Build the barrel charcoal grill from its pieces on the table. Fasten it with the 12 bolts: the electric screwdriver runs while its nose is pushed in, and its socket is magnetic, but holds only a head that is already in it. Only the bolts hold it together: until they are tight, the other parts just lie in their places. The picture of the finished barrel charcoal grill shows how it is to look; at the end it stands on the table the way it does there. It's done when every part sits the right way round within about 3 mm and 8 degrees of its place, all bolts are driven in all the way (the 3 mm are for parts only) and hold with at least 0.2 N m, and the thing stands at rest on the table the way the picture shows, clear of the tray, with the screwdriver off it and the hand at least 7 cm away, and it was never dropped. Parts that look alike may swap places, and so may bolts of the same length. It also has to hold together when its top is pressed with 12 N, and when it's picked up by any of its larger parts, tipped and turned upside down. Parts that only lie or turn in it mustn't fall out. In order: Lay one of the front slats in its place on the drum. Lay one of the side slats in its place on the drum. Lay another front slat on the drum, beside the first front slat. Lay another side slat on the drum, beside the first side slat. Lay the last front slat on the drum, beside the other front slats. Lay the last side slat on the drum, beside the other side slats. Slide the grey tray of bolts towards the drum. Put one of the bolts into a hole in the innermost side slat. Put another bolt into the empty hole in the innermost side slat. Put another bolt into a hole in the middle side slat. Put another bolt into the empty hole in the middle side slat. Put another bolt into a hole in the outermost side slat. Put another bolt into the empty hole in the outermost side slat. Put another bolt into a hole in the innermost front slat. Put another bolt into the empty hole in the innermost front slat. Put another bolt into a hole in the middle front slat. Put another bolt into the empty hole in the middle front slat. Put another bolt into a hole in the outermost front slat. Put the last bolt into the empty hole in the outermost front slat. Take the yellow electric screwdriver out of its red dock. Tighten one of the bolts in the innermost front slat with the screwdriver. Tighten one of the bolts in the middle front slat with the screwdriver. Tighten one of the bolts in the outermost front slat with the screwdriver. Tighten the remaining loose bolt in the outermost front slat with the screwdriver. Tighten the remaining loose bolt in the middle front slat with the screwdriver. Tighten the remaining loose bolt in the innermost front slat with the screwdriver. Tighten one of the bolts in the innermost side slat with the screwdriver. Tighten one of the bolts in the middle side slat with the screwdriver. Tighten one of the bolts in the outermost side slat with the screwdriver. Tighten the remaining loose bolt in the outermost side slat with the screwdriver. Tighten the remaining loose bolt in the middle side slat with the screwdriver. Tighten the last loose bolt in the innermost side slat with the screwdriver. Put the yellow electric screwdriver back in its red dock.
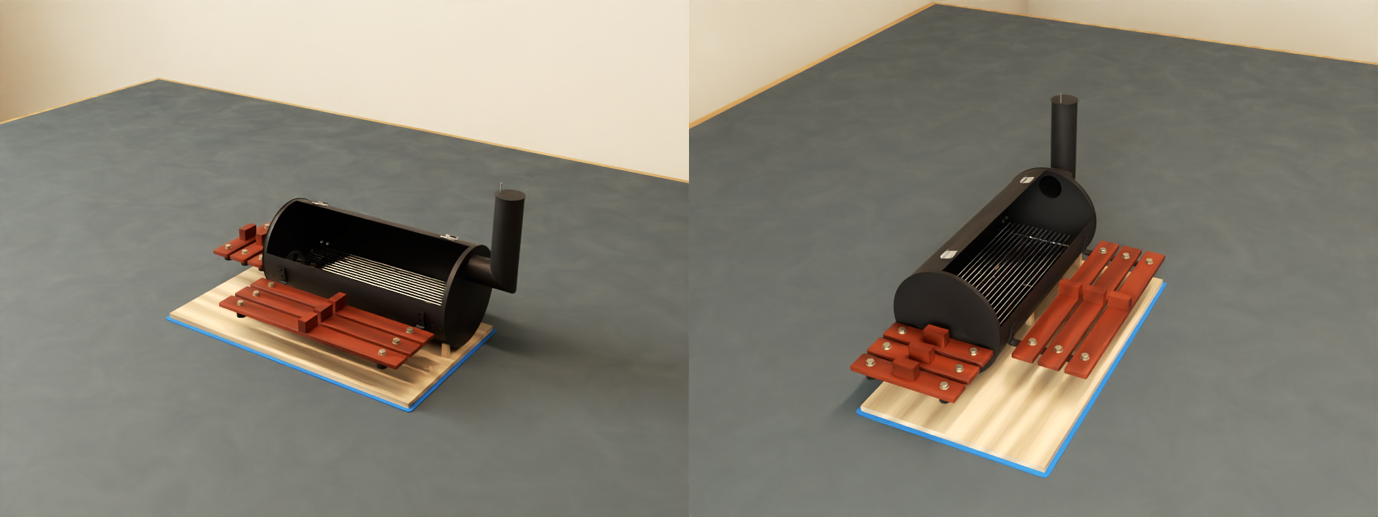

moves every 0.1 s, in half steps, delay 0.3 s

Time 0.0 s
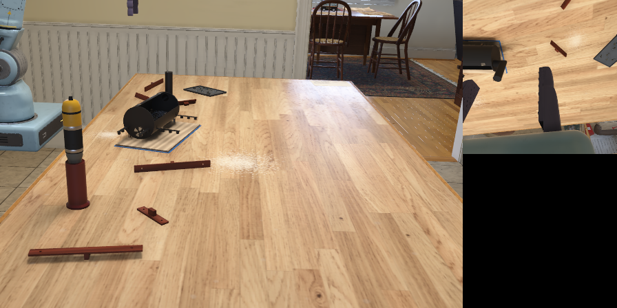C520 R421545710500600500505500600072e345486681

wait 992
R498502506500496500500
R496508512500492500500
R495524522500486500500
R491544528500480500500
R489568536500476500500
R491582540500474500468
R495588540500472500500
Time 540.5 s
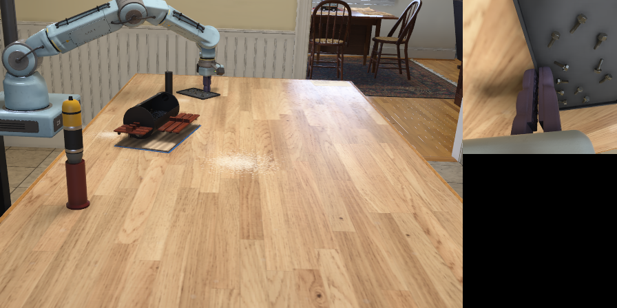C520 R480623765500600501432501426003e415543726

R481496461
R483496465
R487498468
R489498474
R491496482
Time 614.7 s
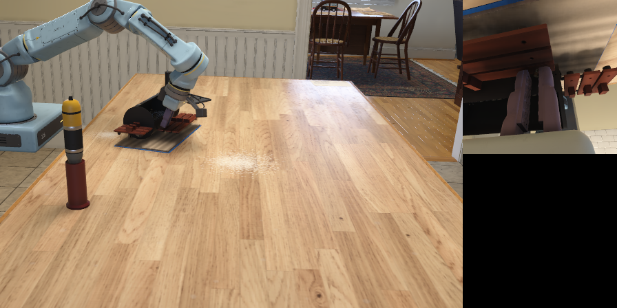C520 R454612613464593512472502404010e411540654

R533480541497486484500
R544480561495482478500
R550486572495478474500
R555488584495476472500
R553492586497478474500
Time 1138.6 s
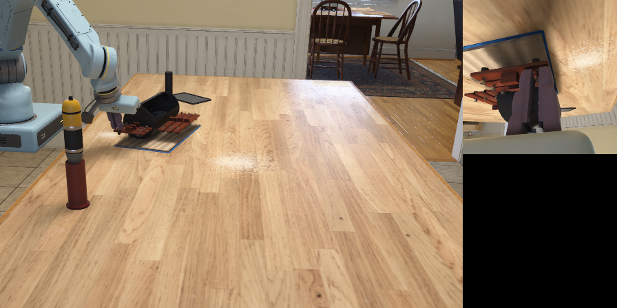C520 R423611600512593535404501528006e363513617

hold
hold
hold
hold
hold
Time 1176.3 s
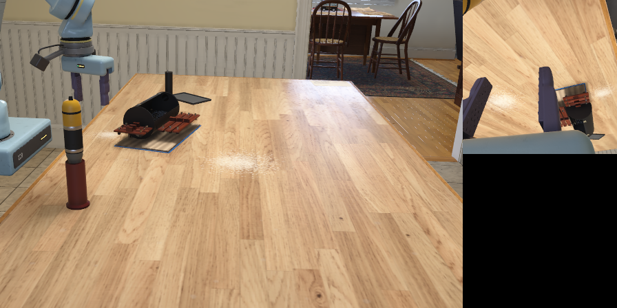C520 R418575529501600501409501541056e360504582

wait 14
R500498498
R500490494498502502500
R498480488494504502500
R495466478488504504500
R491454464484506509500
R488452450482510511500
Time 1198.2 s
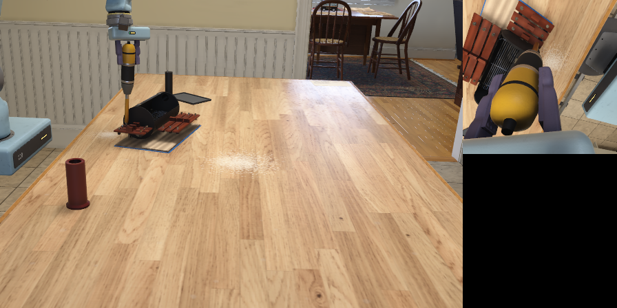C520 R427569608506598479412495452036e348488618

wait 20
R500504500
R500510500
R500510500
R500512500
hold
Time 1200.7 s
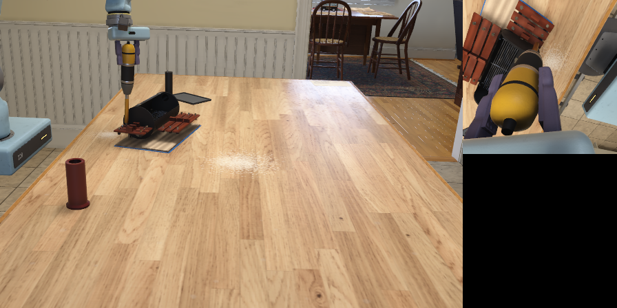C520 R427570608507598479412496452036e348488618

hold
R500506500
R500508500
R500508500
R500508500
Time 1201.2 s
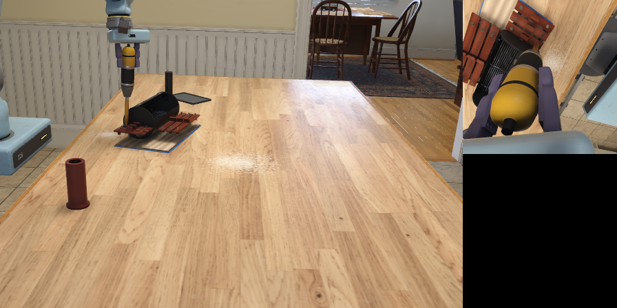C520 R427571608506598479412495452036e349488618

R498508502498500498500
R496508502498500496500
R496508502498500496500
R496510502500500496500
R496510502500500496500
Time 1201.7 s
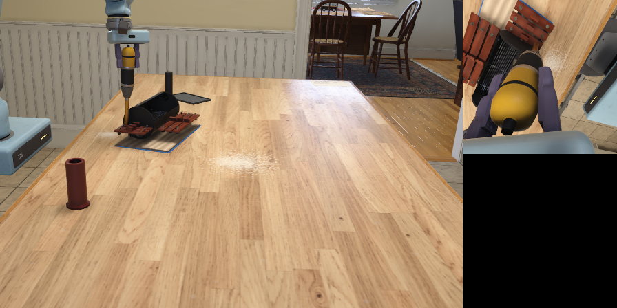C520 R427572608507597478412496452036e349488618

R496510502498500496500
R496510502
R496510500500500496500
R496510500500500496500
R496508502
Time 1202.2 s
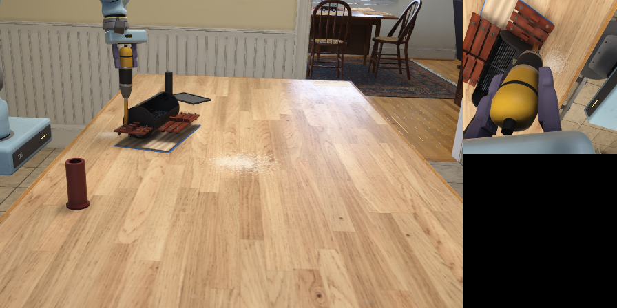C520 R425572609511597477412498452036e346487620

hold
R500510500
hold
hold
hold
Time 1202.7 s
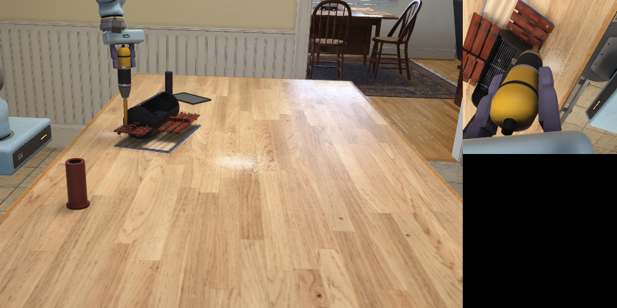C520 R424572609513596476412500452036e344487620

R500510500
hold
hold
R500510500
hold
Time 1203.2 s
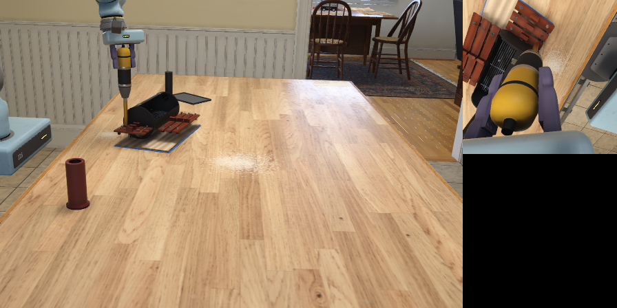C520 R424572609513596476412500452036e345487620

hold
R500510500
hold
hold
R500510500
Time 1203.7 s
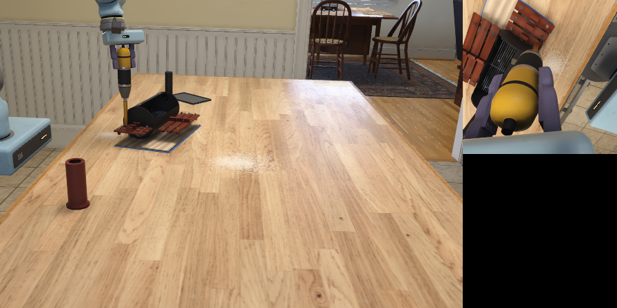C520 R424572609513596476412500452036e345487620

hold
hold
R500510500
hold
hold
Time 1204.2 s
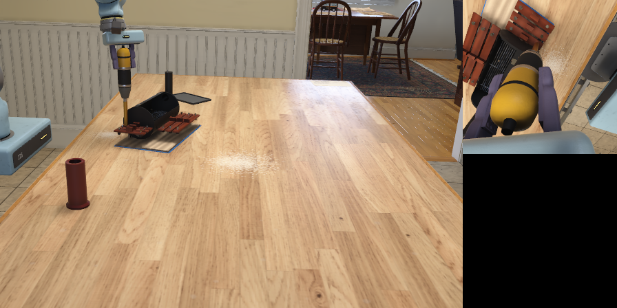C520 R424573609513596476412500452036e345487620

R500510500
hold
hold
R500512500
R500510500
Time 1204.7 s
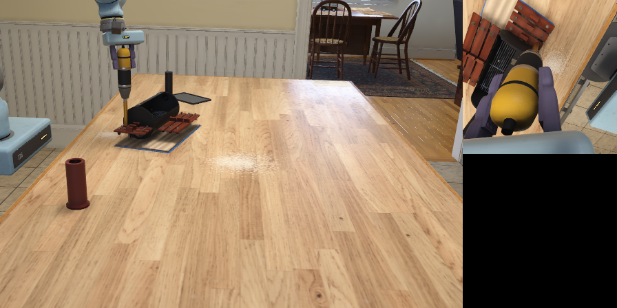C520 R424573609513596476412500452036e345487620

hold
hold
hold
hold
R500512502
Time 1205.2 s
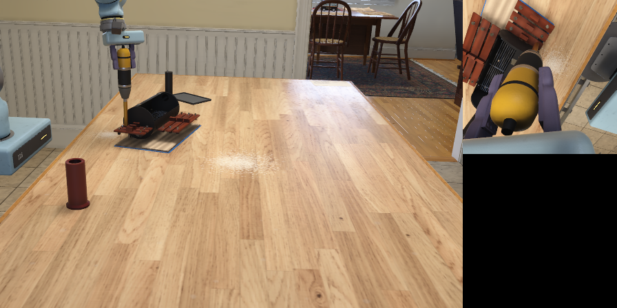C520 R424573609513596477412500452036e345487620

hold
R500510500
hold
hold
hold
hold
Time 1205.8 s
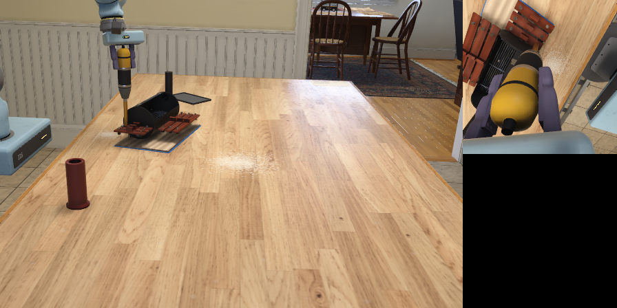C520 R424573609513596476412500452036e345487620

hold
hold
Re507502518
hold
hold
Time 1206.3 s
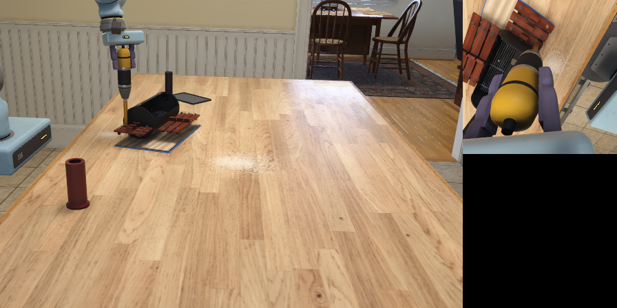C520 R424573609513596476412500452036e345487620

hold
hold
hold
hold
hold
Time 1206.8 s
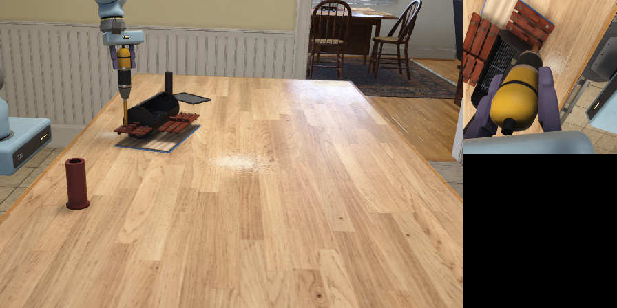C520 R424573609513596476412500452036e345487623

hold
hold
hold
hold
hold
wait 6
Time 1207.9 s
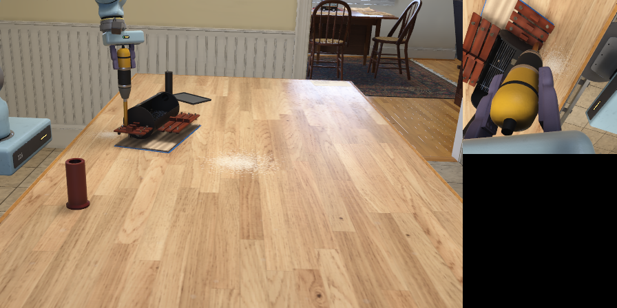C520 R424573609513596476412500452036e345487623

hold
hold
hold
hold
hold
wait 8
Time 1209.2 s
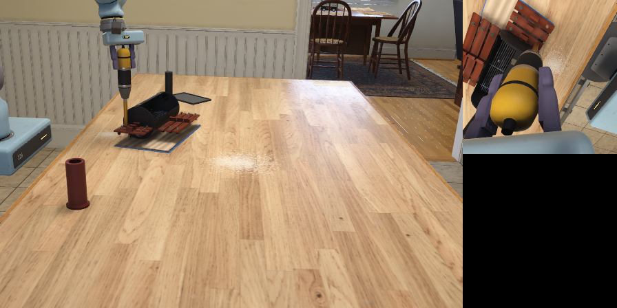C520 R424573609513596476412500452036e345487623

hold
hold
hold
hold
hold
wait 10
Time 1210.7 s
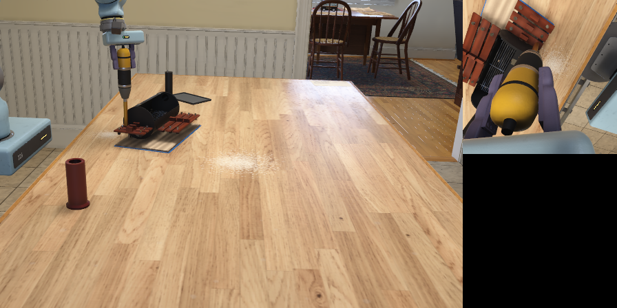C520 R424573609513596476412500452036e345487623

hold
hold
hold
hold
hold
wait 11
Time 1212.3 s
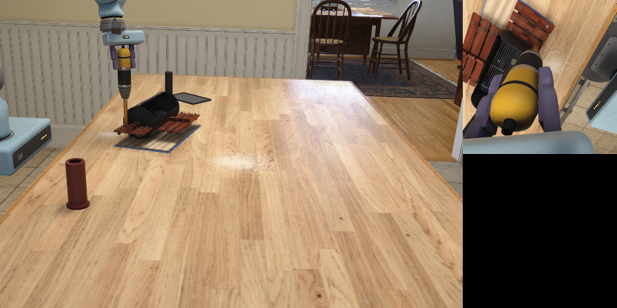C520 R424573609513596476412500452036e345487623

hold
hold
hold
hold
hold
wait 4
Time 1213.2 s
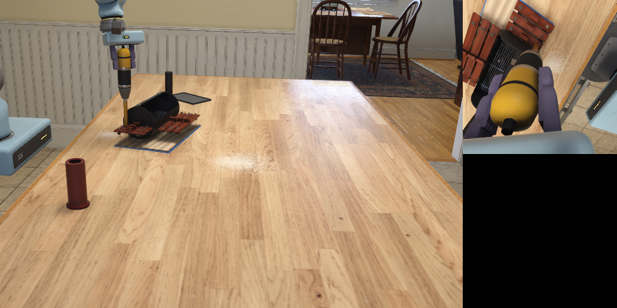C520 R424573609513596476412500452036e345487623

hold
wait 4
R500506500
R500498500
R500490500
R498480496
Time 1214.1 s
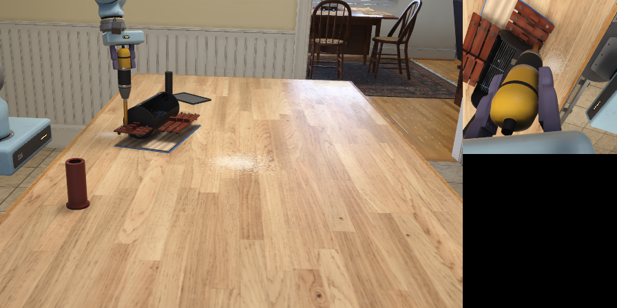C520 R424573609513596476412500452036e345487623

R496466494
R492458488
R491462482
R491468482
R494480486
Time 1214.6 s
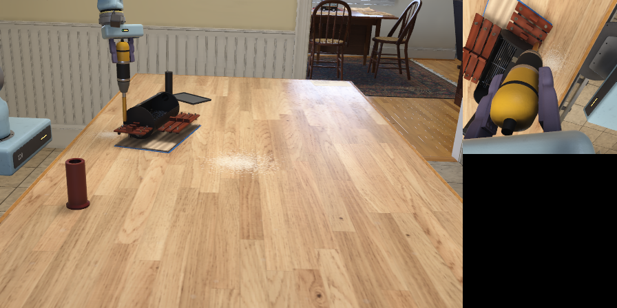C520 R423566607512596477412500452036e342486623

R498490492
hold
hold
hold
hold
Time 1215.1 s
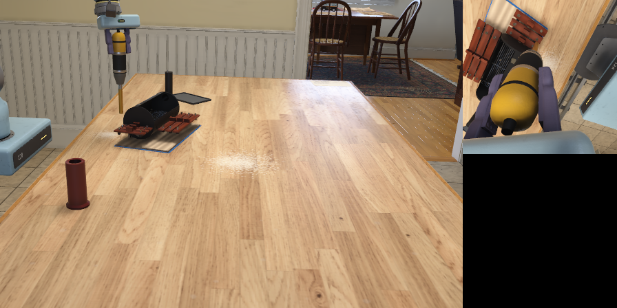C520 R422562604512596477412500452036e339485623

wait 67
R500502502498502500500
R500514506494502500500
R502528512490500498500
R502534514488498498500
R500528514492498498500
R500514508496498498500
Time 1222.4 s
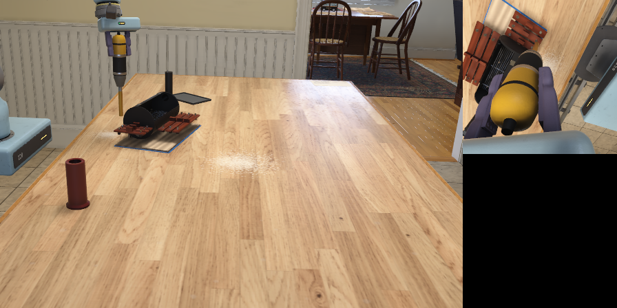C520 R422564605512596473412498453036e340486623

hold
hold
hold
hold
hold
hold
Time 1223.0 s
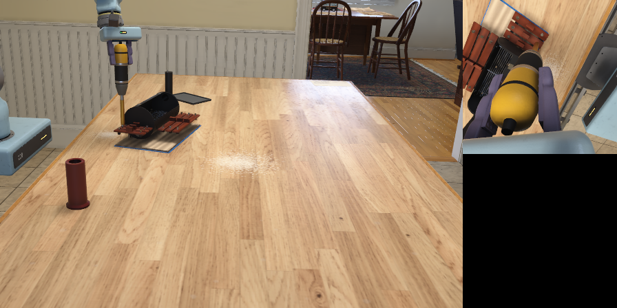C520 R422569607513594468412496452036e342486624

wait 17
R500502500
R500508500
R498510500
R498510502
R500512502
hold
hold
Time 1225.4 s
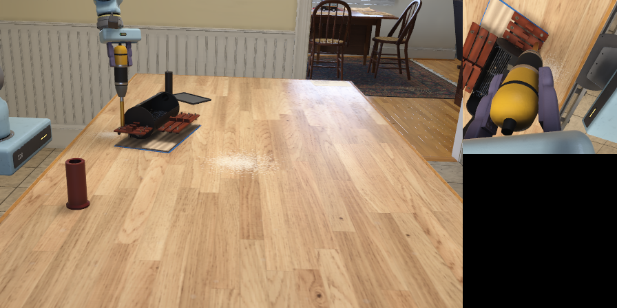C520 R422571607514594468412497452036e342486624

R500508498
hold
hold
R502508498502502502500
R502510496504502502500
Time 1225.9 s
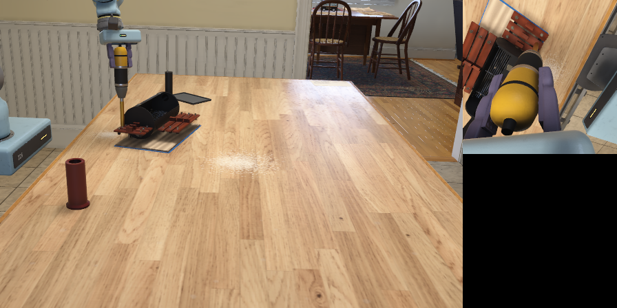C520 R422572607514594468412497452036e343486624

R502510494506500502500
R500510492506500500500
R502510492506500500500
R502510494506500502500
R502510494
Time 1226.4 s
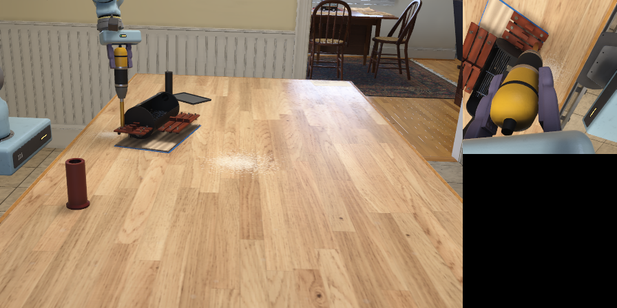C520 R422572606513595470412497452036e343486623

R502510494504500500500
R502510492506500500500
R502510492506500502500
R502510494
hold
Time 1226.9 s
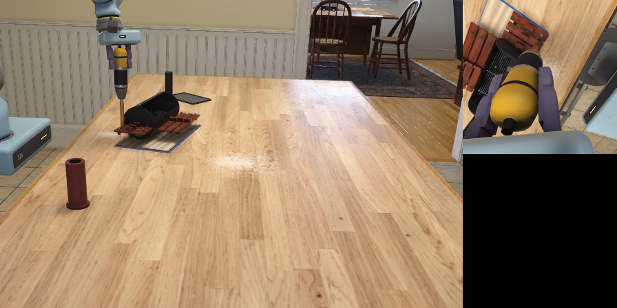C520 R422572604513596475412499452036e343486622

R500510500
R500510500
R500510500500500500500
hold
hold
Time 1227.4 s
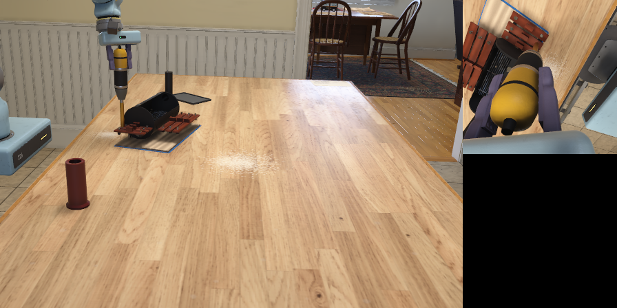C520 R422572603513596476412500452036e344486622

R502512500
hold
hold
R500510500
hold
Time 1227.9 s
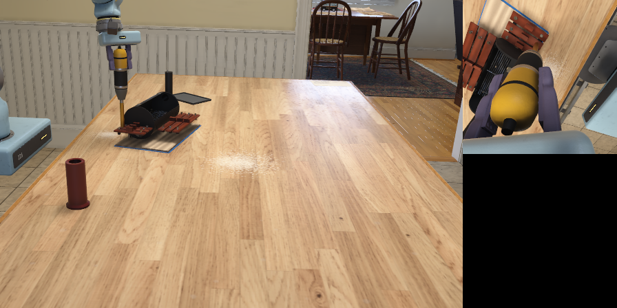C520 R423572603513596476412500452036e344486622

hold
hold
R502510500
R502512500
hold
